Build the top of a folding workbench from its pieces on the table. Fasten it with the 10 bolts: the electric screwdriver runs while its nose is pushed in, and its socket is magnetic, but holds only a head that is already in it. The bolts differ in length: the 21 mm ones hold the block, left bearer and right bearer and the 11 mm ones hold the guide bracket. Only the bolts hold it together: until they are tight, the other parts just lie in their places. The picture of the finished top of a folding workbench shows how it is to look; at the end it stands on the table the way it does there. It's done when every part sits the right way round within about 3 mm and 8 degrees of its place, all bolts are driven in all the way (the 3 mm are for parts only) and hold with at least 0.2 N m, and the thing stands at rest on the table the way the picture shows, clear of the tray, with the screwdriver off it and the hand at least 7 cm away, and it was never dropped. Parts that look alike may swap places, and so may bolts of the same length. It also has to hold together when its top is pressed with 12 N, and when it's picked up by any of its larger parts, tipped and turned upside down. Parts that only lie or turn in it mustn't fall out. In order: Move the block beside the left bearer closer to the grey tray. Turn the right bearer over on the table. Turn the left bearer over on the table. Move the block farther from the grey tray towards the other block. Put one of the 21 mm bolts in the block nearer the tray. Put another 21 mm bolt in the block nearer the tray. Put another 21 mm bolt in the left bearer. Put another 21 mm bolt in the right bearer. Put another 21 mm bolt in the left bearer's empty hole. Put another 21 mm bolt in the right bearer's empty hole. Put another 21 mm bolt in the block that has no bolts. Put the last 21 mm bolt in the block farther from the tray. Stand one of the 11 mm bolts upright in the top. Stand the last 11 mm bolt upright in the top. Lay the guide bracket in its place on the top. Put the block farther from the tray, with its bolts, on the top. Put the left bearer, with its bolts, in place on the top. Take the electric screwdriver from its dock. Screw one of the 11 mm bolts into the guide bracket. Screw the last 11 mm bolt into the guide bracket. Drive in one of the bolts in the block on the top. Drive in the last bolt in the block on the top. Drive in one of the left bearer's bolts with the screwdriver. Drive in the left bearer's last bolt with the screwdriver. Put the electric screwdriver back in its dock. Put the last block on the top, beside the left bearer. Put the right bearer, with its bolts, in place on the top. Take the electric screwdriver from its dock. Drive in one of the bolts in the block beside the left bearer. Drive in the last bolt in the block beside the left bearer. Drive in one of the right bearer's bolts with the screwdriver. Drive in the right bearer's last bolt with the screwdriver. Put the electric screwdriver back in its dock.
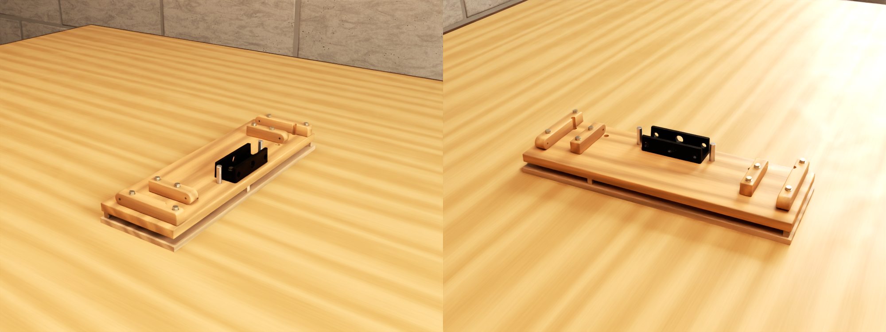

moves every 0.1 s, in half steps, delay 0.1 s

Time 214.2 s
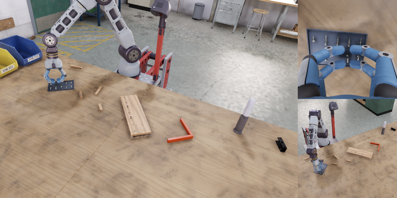C536 R375688528504598479408495461009t518488630i518513631m482512630r482488630e438570580

hold
hold
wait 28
R502502499
R502506499
R502512496
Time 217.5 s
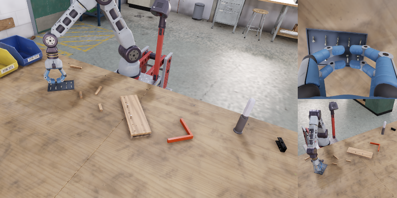C536 R375688528503598479408495461009t518488630i518513631m482512630r482488630e438569580

R502518496
R502518496
R502512499
R500506500
hold
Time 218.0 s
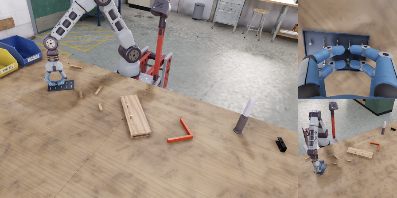C536 R376691527503598479408495461009t518488630i518513631m482512630r482488630e436571579

hold
R500500500
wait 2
R498500501
R498506501e501512502
R498512501
R500510500
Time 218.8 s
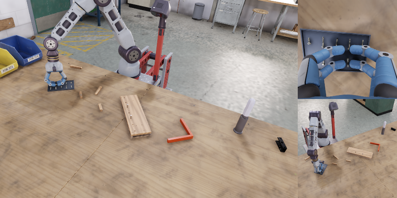C536 R376693527503598479408495461009t518488630i518513631m482512630r482488630e436572579

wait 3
Rr500499501
hold
hold
Rt500502500i500498500m500498500r500501501
Rt500505500i500495500m500495500r500504501
Ri500495500
R500502500500498500500t500504500i500495500m500495500r500505500
Rt500504500i500495500m500495500r500505500
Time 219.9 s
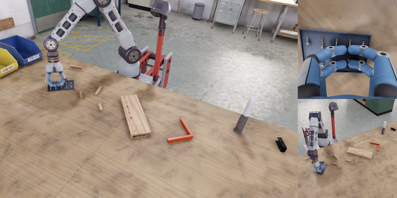C536 R376693527503598479408495461000t518492630i518509631m482508631r482491630e436572579

R499502498500500500500t500499500i500499500m500499500r500501500
Rt500501498i500496497m500496497r500503498
R500502500t500502498i500495496m500495497r500505497
hold
Rt500503499i500495497m500495497
